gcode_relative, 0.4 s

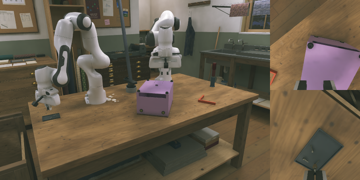R 175 -741 78, -1 1 -100, -85 -53 0, 2. L 571 -68 299, 1 0 -100, -57 -82 0, 26. Camera 1519 -845 592, -82 48 -32, 51 86 -3

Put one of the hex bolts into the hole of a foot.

T1 G91 G1 X40.2 Y42.2 Z58.8 A6.8 B1.1 C15.8 S2.8
T2 G91 G1 X-56.0 Y-3.8 Z73.3 A-0.1 B0.0 C-10.1 S18.1
